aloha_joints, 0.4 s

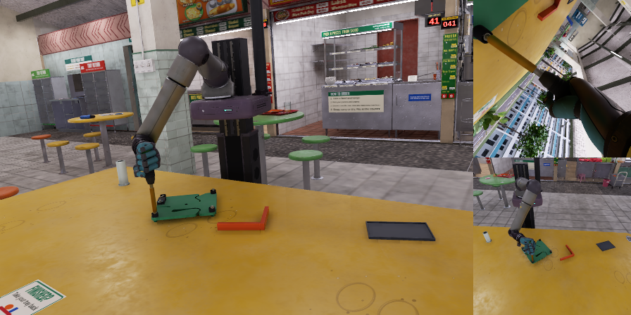R joints -16 78 -34 93 -28 -91 -55, 692 38 182, 100 2 -7, -3 100 -4, 0, tips 35 64 102, 20 39 66, 5 39 66, -10 36 61, -23 35 55. Torso joints 774. Base. Camera 1481 742 421, -88 -42 -22, -41 91 -8
[-0.286, 1.357, -0.600, 1.616, -0.481, -1.595, -0.955, 0.00, 0.035, 0.064, 0.102, 0.020, 0.039, 0.066, 0.005, 0.039, 0.066, -0.010, 0.036, 0.061, -0.023, 0.035, 0.055, 0.774, 0.000, 0.000, 0.000]

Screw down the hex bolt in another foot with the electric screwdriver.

[-0.281, 1.365, -0.600, 1.600, -0.483, -1.587, -0.948, 0.00, 0.034, 0.065, 0.102, 0.021, 0.046, 0.059, 0.005, 0.046, 0.058, -0.011, 0.044, 0.054, -0.022, 0.042, 0.050, 0.774, 0.000, 0.000, 0.000]
